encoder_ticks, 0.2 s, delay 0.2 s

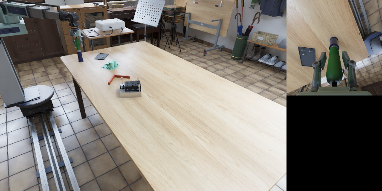R joints 53 87 137 137 0 -88 66, 495 -581 909, -1 1 -100, -88 48 1, 48. Torso joints 680. Base. Camera 150 -2229 1428, 44 71 -55, 85 -52 1
2646,3042,137,137,2049,1047,2803,48,680,0,0,2048

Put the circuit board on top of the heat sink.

2646,3088,137,136,2049,1001,2803,48,680,0,0,2048
